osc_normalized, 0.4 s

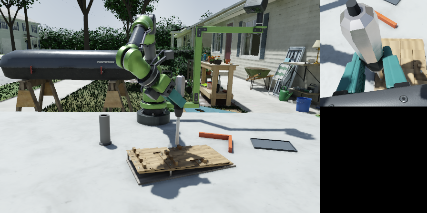R 407 80 193, -40 67 -63, 85 52 1, 30. Camera 1157 4 359, -97 2 -24, 2 100 1

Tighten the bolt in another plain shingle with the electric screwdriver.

[-0.068, 0.041, -0.051, -0.101, -0.098, -0.006, 0.98]
